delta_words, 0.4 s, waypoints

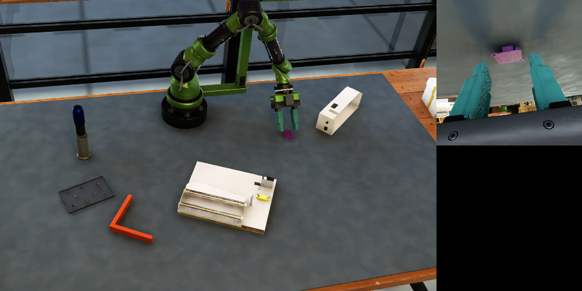R 337 1210 1426, 17 77 -62, 97 0 26, 45. Camera 1243, 5 68 73, 100 -7 0

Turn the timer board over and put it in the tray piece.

R right 3 down 14 near 11 tipaway 0 close 40
